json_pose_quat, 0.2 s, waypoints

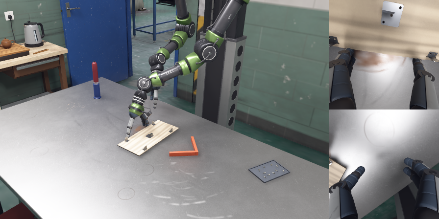R 304 -152 60, 9 -4 -100, -68 -73 -3, 88, tips 0 -53 146, 12 52 147, -12 52 147. L 537 -52 16, 0 0 -100, 99 14 0, 126, tips 0 76 146, 12 -74 146, -12 -74 146. Base. Camera 1460 942 836, -67 -59 -46, -67 75 2
{"right": {"position": [0.304, -0.152, 0.060], "rotation": [0.004, 0.930, -0.365, 0.049], "gripper": 0.088, "thumb": [0.000, -0.053, 0.146], "index": [0.012, 0.052, 0.147], "middle": [-0.012, 0.052, 0.147]}, "left": {"position": [0.537, -0.052, 0.016], "rotation": [0.000, -0.654, -0.756, 0.000], "gripper": 0.126, "thumb": [0.000, 0.076, 0.146], "index": [0.012, -0.074, 0.146], "middle": [-0.012, -0.074, 0.146]}, "base": [0.000, 0.000, 0.000]}

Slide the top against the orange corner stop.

{"right": {"position": [0.304, -0.151, 0.061], "rotation": [0.005, 0.930, -0.364, 0.050]}, "left": {"position": [0.525, -0.004, 0.015], "rotation": [0.001, -0.699, -0.715, 0.000], "thumb": [0.000, 0.075, 0.145], "index": [0.012, -0.074, 0.147], "middle": [-0.012, -0.073, 0.147]}, "base": [0.000, 0.001, 0.000]}
